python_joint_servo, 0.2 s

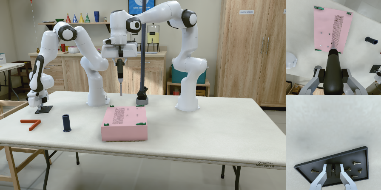R joints -27 28 -27 145 50 16 -10, 250 -741 19, 0 0 -100, -100 1 0, 7. L joints 33 3 11 104 -1 73 64, 481 -39 405, 0 0 -100, 34 -94 0, 32. Camera 1748 316 617, -94 -17 -29, -17 99 -1
right.servo_j([-0.465, 0.480, -0.478, 2.527, 0.874, 0.281, -0.171])
right.gripper.move(0.007)
left.servo_j([0.577, 0.058, 0.188, 1.810, -0.013, 1.273, 1.118])
left.gripper.move(0.032)

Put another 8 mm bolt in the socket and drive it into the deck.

right.servo_j([-0.471, 0.484, -0.471, 2.525, 0.881, 0.278, -0.176])
right.gripper.move(0.008)
left.servo_j([0.577, 0.058, 0.188, 1.807, -0.012, 1.276, 1.118])
left.gripper.move(0.000)
